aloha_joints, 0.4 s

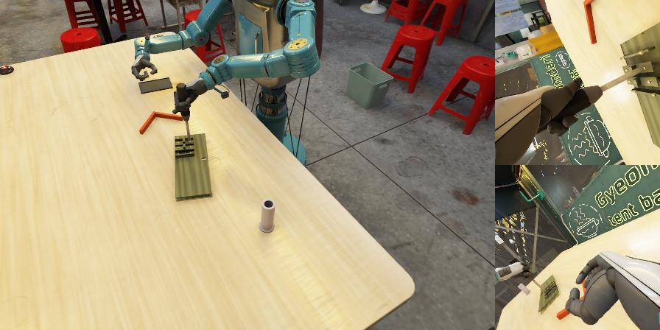R joints 41 14 -11 65 95 -70 4, 571 -79 129, -34 92 -20, 94 33 -4, 4, tips 18 33 106, 18 60 108, 6 44 74. L joints 100 60 -112 120 2 -63 25, 597 321 192, 64 65 -41, -70 71 3, 0, tips 67 -96 78, 21 -31 71, 5 -29 59. Torso joints 257. Base. Camera 839 1181 833, -36 -61 -71, -87 50 1
[1.748, 1.050, -1.961, 2.091, 0.037, -1.096, 0.442, 0.00, 0.067, -0.096, 0.078, 0.021, -0.031, 0.071, 0.005, -0.029, 0.059, 0.722, 0.243, -0.193, 1.143, 1.654, -1.216, 0.075, 0.04, 0.018, 0.033, 0.106, 0.018, 0.060, 0.108, 0.006, 0.044, 0.074, 0.257, 0.000, 0.000, 0.000]

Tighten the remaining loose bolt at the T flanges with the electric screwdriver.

[1.737, 1.048, -1.961, 2.083, 0.030, -1.090, 0.449, 0.00, 0.065, -0.096, 0.080, 0.021, -0.031, 0.065, 0.005, -0.035, 0.057, 0.721, 0.244, -0.193, 1.144, 1.655, -1.216, 0.075, 0.04, 0.018, 0.033, 0.106, 0.018, 0.060, 0.108, 0.006, 0.044, 0.073, 0.257, 0.000, 0.000, 0.000]
